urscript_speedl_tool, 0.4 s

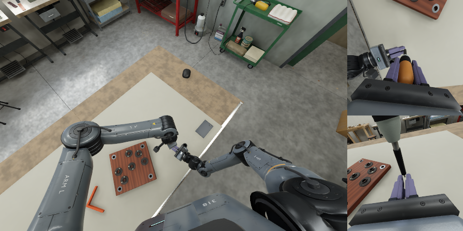R -16 903 103, -73 39 56, 61 0 79, 9. L -25 761 111, -1 100 0, -50 -1 87, 31. Base. Camera 1024, 0 93 36, 100 0 0

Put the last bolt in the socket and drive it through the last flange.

speedl(in_tool([-0.015, 0.023, -0.042, -0.01, -0.05, 0.18]), a=5) # right
rq_move(229) # right
speedl(in_tool([0.031, 0.007, -0.010, 0.04, 0.01, 0.00]), a=5) # left
rq_move(254) # left
set_base([0.000, 0.000, 0.000])
